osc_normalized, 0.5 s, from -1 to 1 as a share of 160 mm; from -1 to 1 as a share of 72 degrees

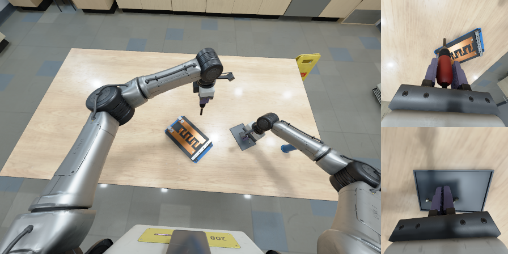R 444 -304 20, -18 25 -95, 80 59 0, 3. L 544 -37 258, 0 0 -100, -99 -15 0, 30. Base. Camera 216 3 734, 36 2 -93, 5 -100 0

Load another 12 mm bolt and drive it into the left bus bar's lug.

[0.003, 0.013, 0.051, -0.003, -0.007, 0.000, 1.00, 0.000, 0.000, 0.000, 0.000, 0.000, 0.000, 1.00, 0.000, 0.000, 0.000]
